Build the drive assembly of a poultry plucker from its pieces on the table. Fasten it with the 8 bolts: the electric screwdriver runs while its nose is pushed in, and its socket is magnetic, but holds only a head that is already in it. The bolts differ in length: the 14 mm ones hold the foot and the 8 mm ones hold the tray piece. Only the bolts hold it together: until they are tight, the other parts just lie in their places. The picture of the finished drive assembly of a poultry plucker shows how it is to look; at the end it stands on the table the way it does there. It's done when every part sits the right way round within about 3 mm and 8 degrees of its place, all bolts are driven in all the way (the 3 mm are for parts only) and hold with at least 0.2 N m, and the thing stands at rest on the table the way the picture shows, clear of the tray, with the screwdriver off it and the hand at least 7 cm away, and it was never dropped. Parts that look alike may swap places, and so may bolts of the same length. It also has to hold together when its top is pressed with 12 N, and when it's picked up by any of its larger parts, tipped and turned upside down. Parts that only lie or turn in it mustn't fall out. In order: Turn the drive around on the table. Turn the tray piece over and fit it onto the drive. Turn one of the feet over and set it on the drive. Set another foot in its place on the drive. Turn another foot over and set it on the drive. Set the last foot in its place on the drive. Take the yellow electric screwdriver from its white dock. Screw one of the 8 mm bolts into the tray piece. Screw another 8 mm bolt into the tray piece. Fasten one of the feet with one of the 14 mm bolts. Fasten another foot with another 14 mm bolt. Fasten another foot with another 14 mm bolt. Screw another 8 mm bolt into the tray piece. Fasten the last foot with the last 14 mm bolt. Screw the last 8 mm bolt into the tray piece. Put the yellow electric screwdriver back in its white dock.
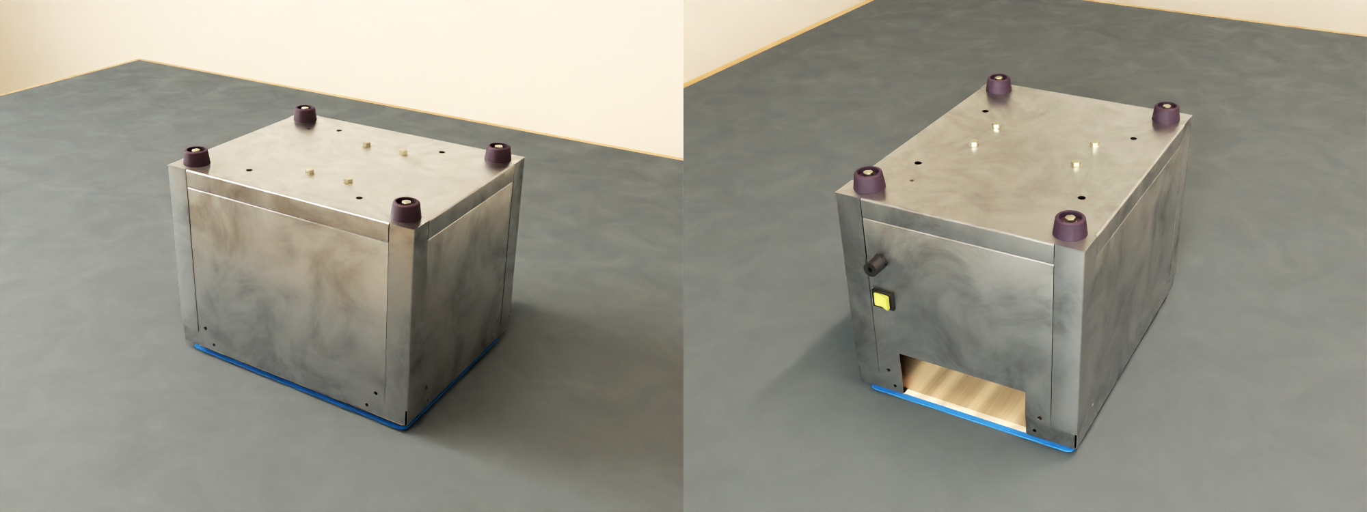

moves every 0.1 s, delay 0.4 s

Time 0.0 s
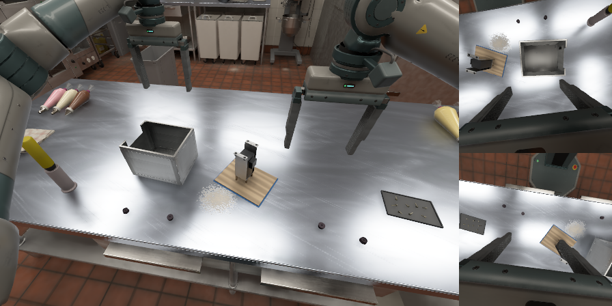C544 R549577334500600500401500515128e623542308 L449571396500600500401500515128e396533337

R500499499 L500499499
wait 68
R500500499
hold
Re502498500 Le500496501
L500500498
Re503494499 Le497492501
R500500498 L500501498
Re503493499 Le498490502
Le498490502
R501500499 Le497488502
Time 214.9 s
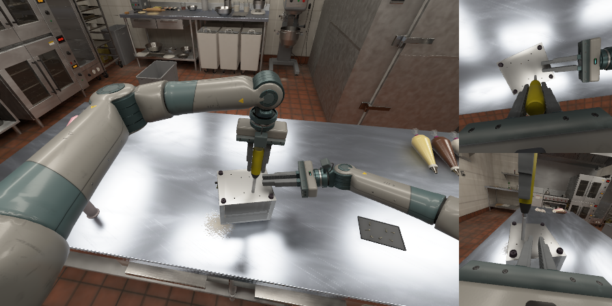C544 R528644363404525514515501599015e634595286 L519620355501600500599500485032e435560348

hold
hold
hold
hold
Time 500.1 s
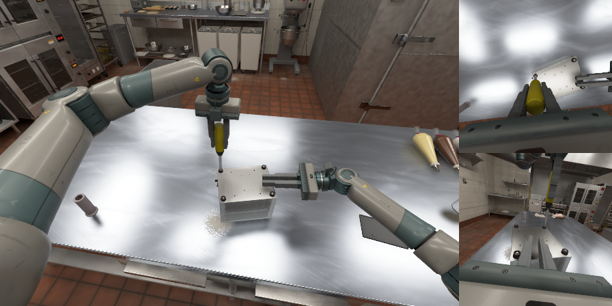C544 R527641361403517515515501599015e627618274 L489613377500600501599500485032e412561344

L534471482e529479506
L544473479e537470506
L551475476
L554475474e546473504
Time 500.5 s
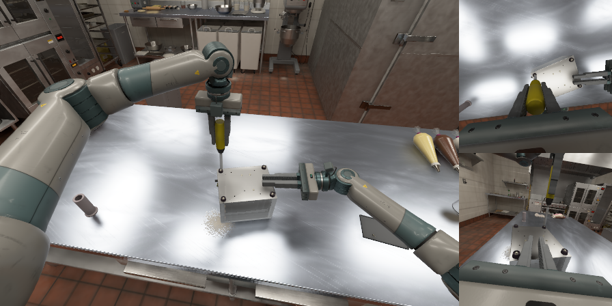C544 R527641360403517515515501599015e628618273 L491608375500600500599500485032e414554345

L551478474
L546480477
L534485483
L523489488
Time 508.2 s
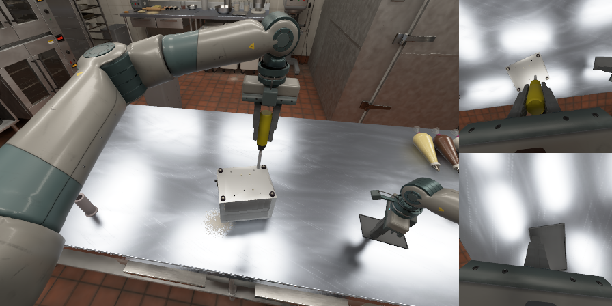C544 R631682330501600500557500582000e656582255 L522593362500600500599500485032e439540347

R504500503
R504499504
R503500503
R502500503
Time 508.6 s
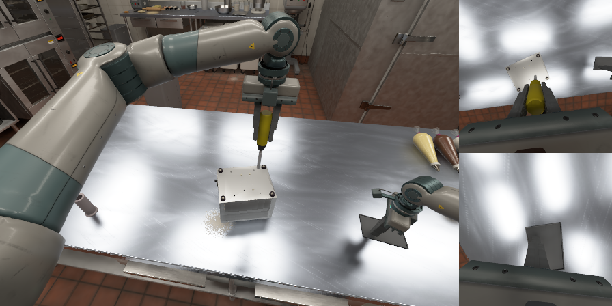C544 R633682332501600500557500582000e656582256 L522593362500600500599500485032e439540347

R501500501
hold
hold
hold
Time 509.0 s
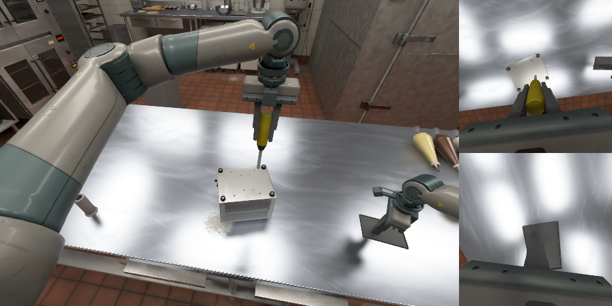C544 R634682333501600500557500582000e655582257 L522593362500600500599500485032e439540347

R499499499
hold
Re496516496
hold
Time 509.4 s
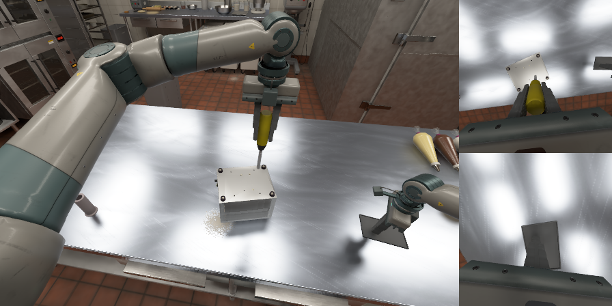C544 R634682333501600500557500582000e655582257 L522593362500600500599500485032e439540347

R499498499
R500495499500500500514
R501491499500500500509
R504487498500500500513
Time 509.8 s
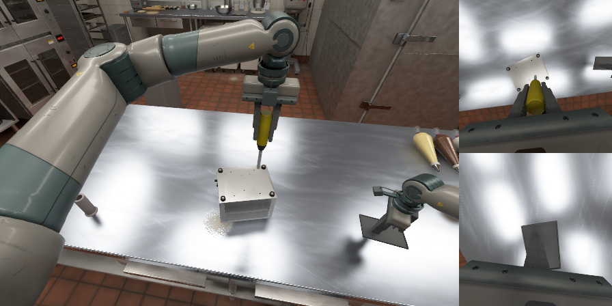C544 R634682333500600500557500582000e655585256 L522593362500600500599500485032e439540347

R511483495
R520481491500500500539
R531482487
R540485484500500500511
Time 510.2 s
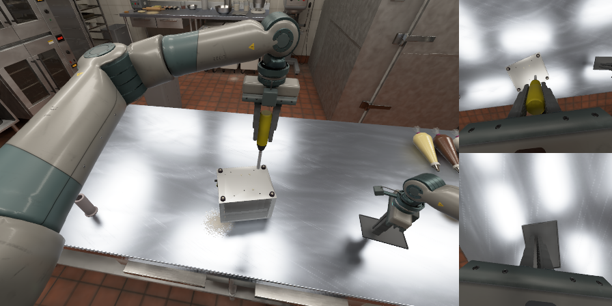C544 R635680333500600500557500582008e655585255 L522593362500600500599500485032e439540347

R542487483
R538489484
R529490488
R520492492
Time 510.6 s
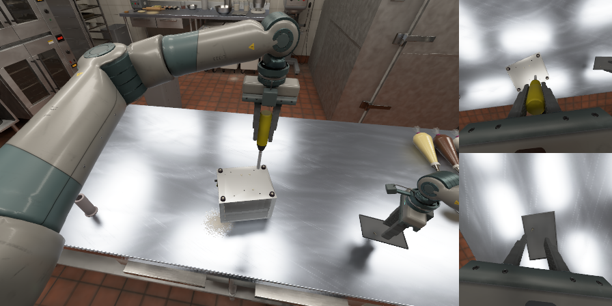C544 R644675330500600500557500582058e658581250 L522593362500600500599500485032e439540347

hold
R504497498500500500505
R501498499
R500498499500500500497
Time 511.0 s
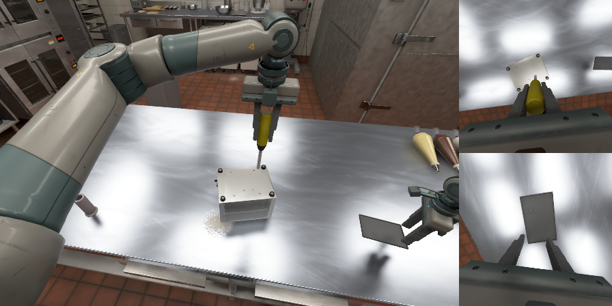C544 R654672326500600500557500582058e660578245 L522593362500600500599500485032e439540347

hold
hold
hold
hold
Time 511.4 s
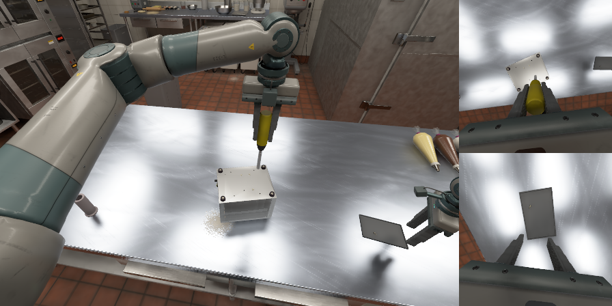C544 R656672325500600500557500582060e660577244 L522593362500600500599500485032e439540347

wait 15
R498499499500500499494
R495499500500502499500
R490500502500504499481
R481502505500508499500
R471503507500512499483
R461505510499516499500
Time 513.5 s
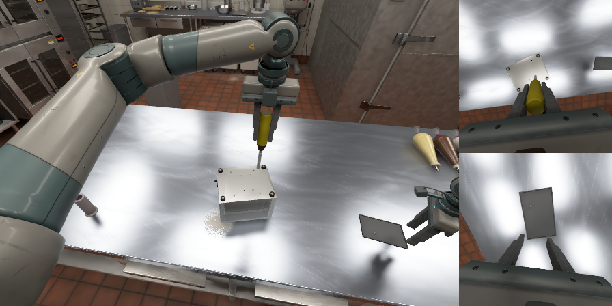C544 R656672325500600500557500582054e660577245 L522593362500600500599500485032e439540347

R456506512499519499494
R456509512499519499500
R462511510499517499500
R472512506500512499500
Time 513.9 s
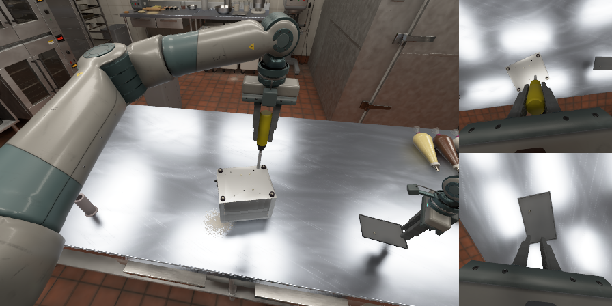C544 R650673327501600500564500577022e659580247 L522593362500600500599500485032e439540347

R483512504500507500500
R491510501500504500500
R495508500
hold
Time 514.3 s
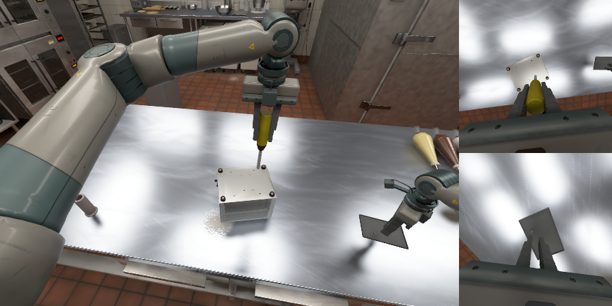C544 R637676331502600498578500562016e656585254 L522593362500600500599500485032e439540347

R499501499
hold
hold
hold
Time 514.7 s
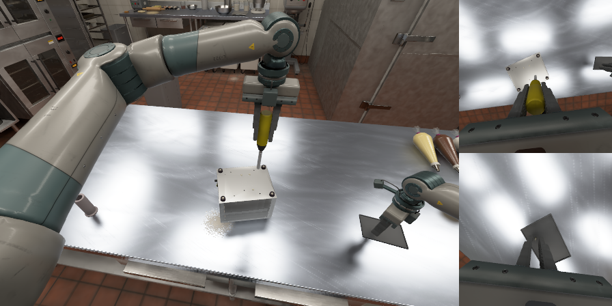C544 R633680332502600498581500558016e654587255 L522593362500600500599500485032e439540347

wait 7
R499499499500500500497
R499500499500499500507
R499501498500498500497
R499502498
R500503498500497500500
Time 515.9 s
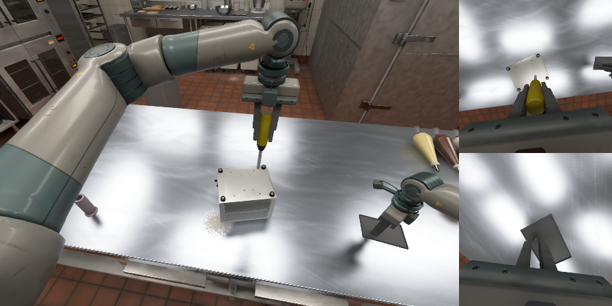C544 R634680332502600498581500558013e654587255 L522593362500600500599500485032e439540347

R500503499
R500503499
R500503499
R499502499
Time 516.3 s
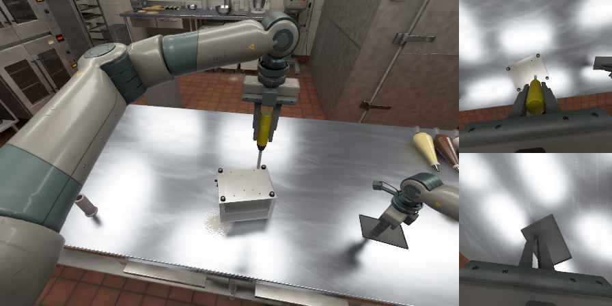C544 R634681332502600497580500560010e654587255 L522593362500600500599500485032e439540347

R499502500
R499502500
R499502500
R499502499
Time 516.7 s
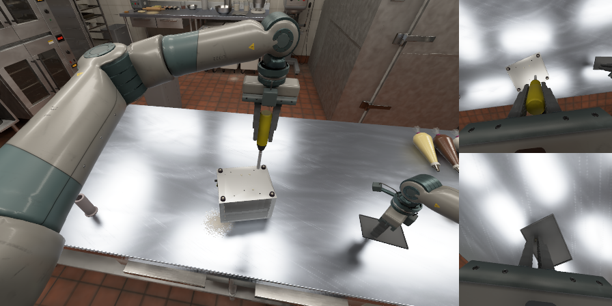C544 R634683331502600497579500561010e654588255 L522593362500600500599500485032e439540347

R499502499
R499498499
hold
hold
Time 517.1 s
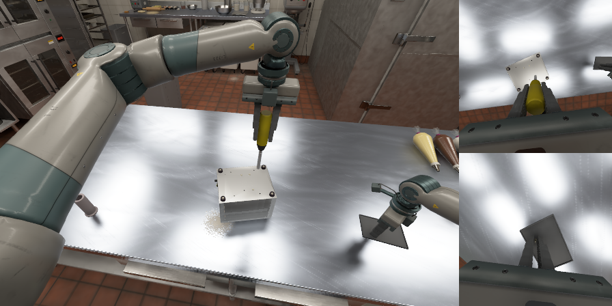C544 R634684332502600498579500561010e654588255 L522593362500600500599500485032e439540347

hold
hold
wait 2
R499499499
hold
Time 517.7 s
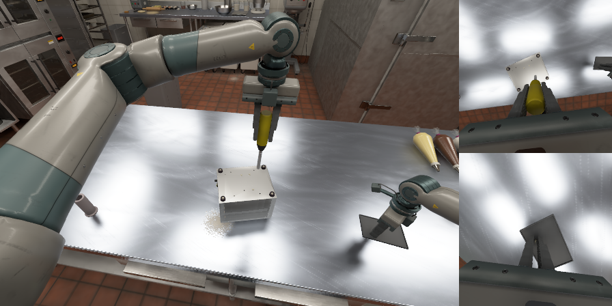C544 R634684332502600497579500561010e654588255 L522593362500600500599500485032e439540347

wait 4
R499498499500500500497
R499498499501500500508
R499498499501500500497
R499499499500500500497
hold
hold
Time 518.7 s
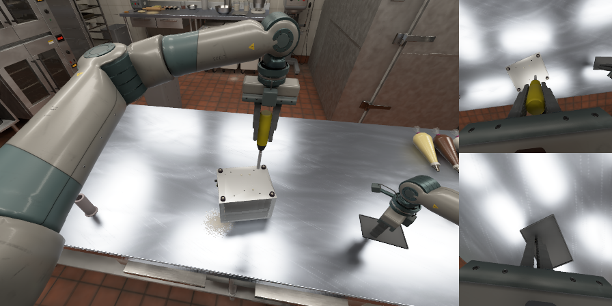C544 R634684332502600498579500561008e654588255 L522593362500600500599500485032e439540347

hold
hold
hold
hold
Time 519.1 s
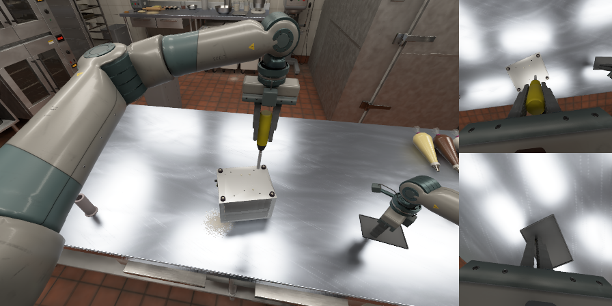C544 R634684332502600498579500561006e654588255 L522593362500600500599500485032e439540347

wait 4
R499498499
R499496500
R499495502
R500493504
R500494506
R500497507
R500500506
R500502504
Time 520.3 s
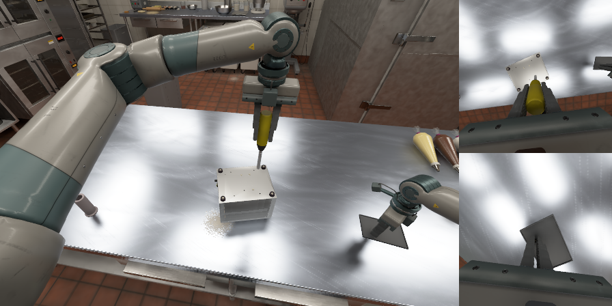C544 R634683332502600497579500561006e654588256 L522593362500600500599500485032e439540347

R500502502501500499500
R500502500
hold
hold
